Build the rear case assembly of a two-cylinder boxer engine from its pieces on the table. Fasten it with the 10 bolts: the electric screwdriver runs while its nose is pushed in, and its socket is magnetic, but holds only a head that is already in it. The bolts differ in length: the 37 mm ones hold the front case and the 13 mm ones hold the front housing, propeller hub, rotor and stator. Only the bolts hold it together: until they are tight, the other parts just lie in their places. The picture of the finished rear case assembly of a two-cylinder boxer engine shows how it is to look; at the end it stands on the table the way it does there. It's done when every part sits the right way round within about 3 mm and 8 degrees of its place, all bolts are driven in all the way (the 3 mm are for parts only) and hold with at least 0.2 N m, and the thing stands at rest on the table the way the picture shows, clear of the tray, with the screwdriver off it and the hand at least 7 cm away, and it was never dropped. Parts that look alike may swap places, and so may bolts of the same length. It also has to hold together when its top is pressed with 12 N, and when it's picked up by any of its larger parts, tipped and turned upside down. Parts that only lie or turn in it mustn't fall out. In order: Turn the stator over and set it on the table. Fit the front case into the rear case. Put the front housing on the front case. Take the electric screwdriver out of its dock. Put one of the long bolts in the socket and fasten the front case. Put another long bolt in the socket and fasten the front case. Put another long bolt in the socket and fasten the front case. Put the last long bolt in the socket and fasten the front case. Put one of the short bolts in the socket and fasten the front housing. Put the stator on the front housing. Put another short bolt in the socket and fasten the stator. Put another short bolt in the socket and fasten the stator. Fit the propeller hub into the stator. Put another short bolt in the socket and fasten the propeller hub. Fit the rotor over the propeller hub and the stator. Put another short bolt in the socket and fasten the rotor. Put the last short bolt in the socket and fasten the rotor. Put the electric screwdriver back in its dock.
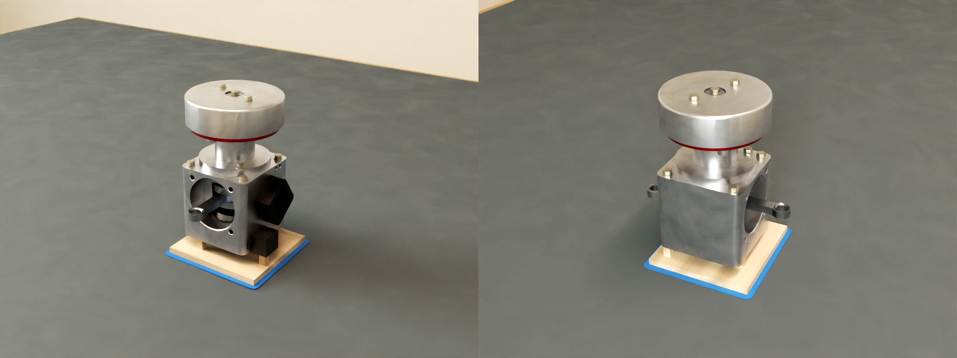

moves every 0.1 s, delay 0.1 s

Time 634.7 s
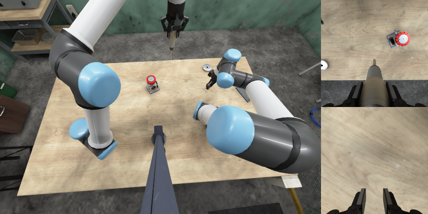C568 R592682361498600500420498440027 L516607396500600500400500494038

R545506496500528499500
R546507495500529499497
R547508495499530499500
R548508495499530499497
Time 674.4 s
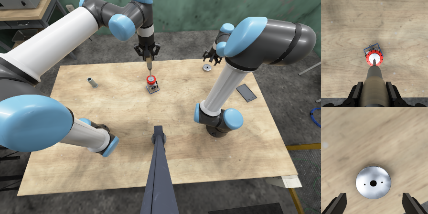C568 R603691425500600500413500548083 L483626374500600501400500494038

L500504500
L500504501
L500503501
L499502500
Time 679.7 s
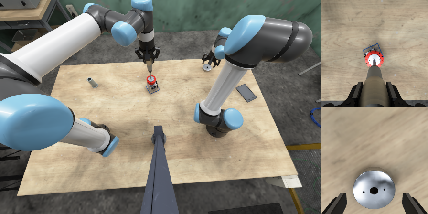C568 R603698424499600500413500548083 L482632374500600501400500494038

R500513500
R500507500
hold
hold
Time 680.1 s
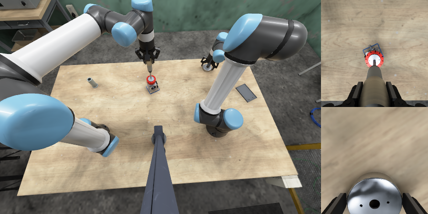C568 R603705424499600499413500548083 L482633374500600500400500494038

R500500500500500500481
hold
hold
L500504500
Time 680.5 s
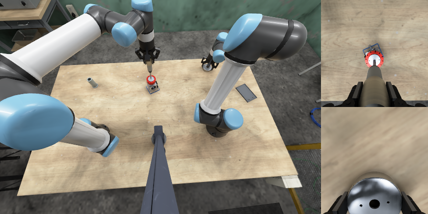C568 R603705424499600499413500548073 L482633374500600500400500494038

hold
hold
L500504500
hold
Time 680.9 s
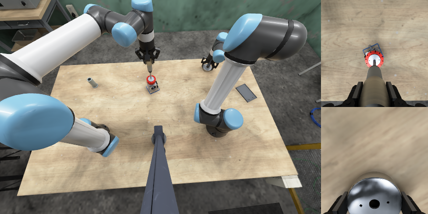C568 R603705424500600499413500548073 L482633374500600500400500494038

hold
L500504500
L500505500
hold
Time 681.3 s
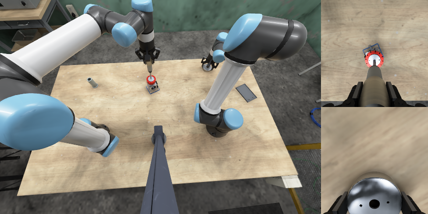C568 R603705424500600499413500548073 L482633374500600500400500494038

hold
hold
hold
hold
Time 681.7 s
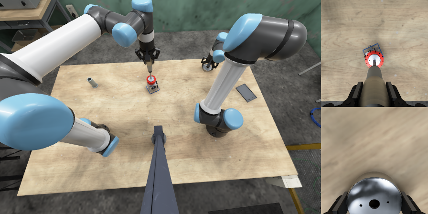C568 R603705424500600499413500548073 L482633374499600500400500494038

hold
hold
hold
L500504500
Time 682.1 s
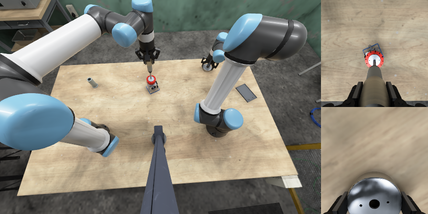C568 R603705424499600499413500548073 L482633374499600500400500494038

L500505500
hold
hold
hold
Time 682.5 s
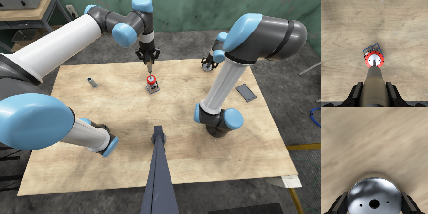C568 R603705424500600499413500548073 L482634374499600500400499494038

hold
hold
hold
hold
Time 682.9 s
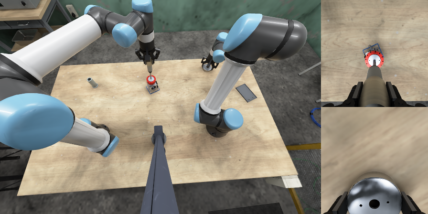C568 R603705424500600499413500548073 L482634374499600500400499494038

L500505500
hold
hold
hold
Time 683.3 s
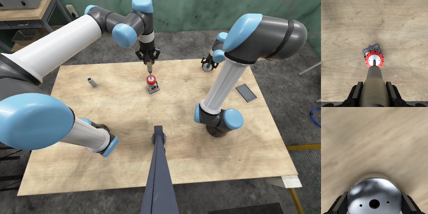C568 R603705424500600499413500548073 L482634374499600500400499494038

hold
hold
hold
hold
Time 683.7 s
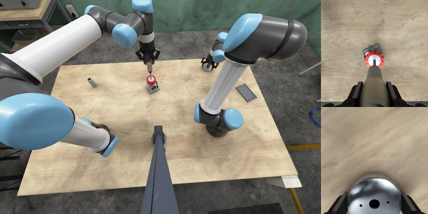C568 R603705424500600499413500548073 L482634374499600500400499494038

hold
hold
hold
hold
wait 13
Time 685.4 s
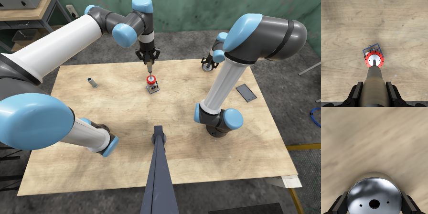C568 R603705424500600499413500548073 L482634374499600500400499494038

hold
hold
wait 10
R499498500 L500502500
R499494499 L500499500
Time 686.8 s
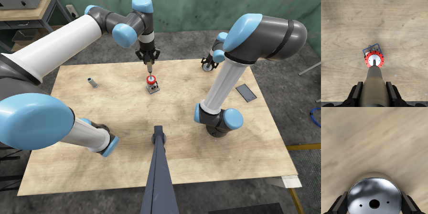C568 R603705424499600499413500548073 L482634374499600500400499494038

R499488499 L498493500
R497481499500499500500 L496486500
R491475496 L489483500
R483471493500498500500 L480485500
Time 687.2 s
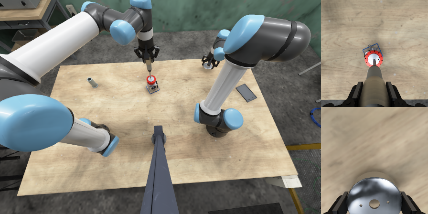C568 R602698424499600500412500548073 L481630374500600501400500494038

R476469490500497500500 L469490500
R471468488499496500500 L460495501
R468467487499496500500 L455498501
R468468488500496500500 L453498501
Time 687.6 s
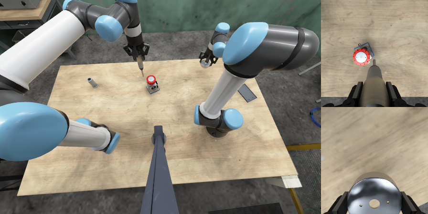C568 R591685419500600500410500544073 L466627375500600501400500495038

R468469488500496501500 L452498501
R468471486499496501500 L453499500
R466475485499496500500 L454499501
R463481485499496500500 L454499501
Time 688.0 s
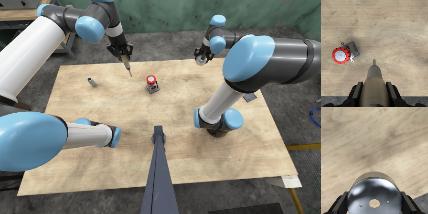C568 R576671413500600500407500538073 L445627375501600501400501495038

R460488484500496501500 L455499501
R458494482500496501500 L459499500
R456499482500496500500 L467499500
R456500483500496500500 L479499501
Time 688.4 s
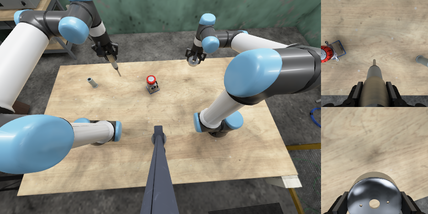C568 R558667405500600500405500532073 L426627375500600501400500494038

R457500482500496501500 L489499501
R456499482500496501500 L496499500499500500500
R456499483500496501500
R457501483499496501500
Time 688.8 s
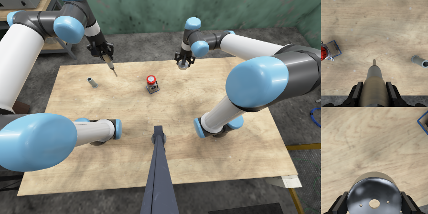C568 R539667397501600500404501526073 L422627375500600500400500494038

R457501482499496501500
R456501482500496501500
R457500482500496501500
R458500482500496501500
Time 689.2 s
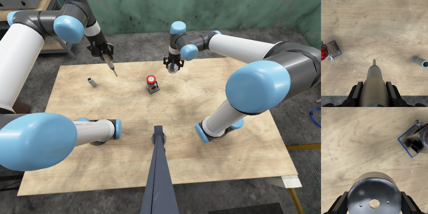C568 R520667390501600500402501520073 L422627375500600500400500494038

R457499482500496501500
R456500481500496501500
R456499481500496501500
R457499483500496501500
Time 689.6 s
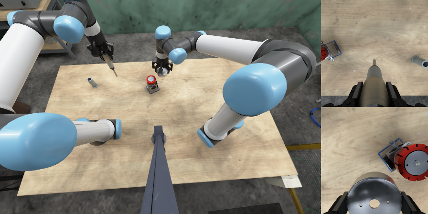C568 R500667381501600500401501514073 L422627375500600500400500494038

R461501485500497501500
R467504487500497500500
R476506491
R487506496500499501500
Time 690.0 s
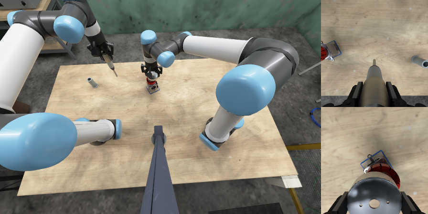C568 R484668375501600500400501509073 L422627375500600500400500494038

R495504498
hold
hold
hold
hold
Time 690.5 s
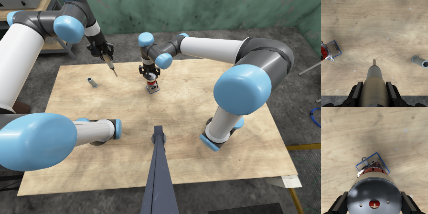C568 R482669374500600500400500509073 L422627375500600500400500494038

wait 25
R500501501500500498500
R500502501500500496500
R500504500500500495500
R499505500500500496500
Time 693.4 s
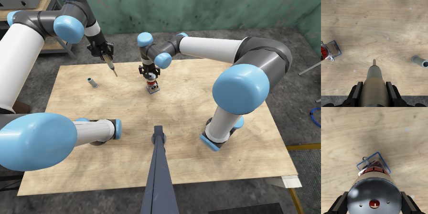C568 R482670374503600500400503509073 L422627375500600500400500494038

R499505499500500497500
R500503500
hold
hold
